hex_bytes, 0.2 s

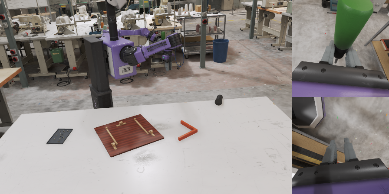R 139 691 1955, 0 100 -1, 76 1 65, 22. L 125 561 2334, 85 50 -17, -20 0 -98, 31. Base. Camera 1562, -3 43 90, 100 7 0

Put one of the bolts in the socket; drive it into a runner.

7977CF8028097FD84EC3284C8568827C77F580BFFF7FC800790
